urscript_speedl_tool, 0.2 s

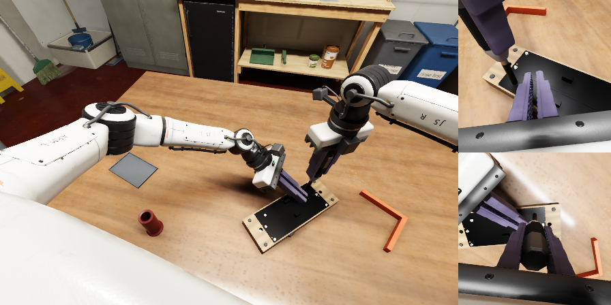R 243 458 319, 1 100 0, 96 -1 30, 30. L 219 554 291, 73 61 -31, -39 0 -92, 7. Base. Head 23 50. Camera 599, 0 77 64, 100 0 0

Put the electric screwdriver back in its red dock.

speedl(in_tool([0.003, 0.001, -0.055, 0.00, 0.00, 0.00]), a=5) # right
rq_move(215) # right
speedl(in_tool([0.000, 0.000, 0.000, 0.00, 0.00, 0.00]), a=5) # left
rq_move(238) # left
set_base([0.000, 0.000, 0.00])
set_head([0.00, 0.00])
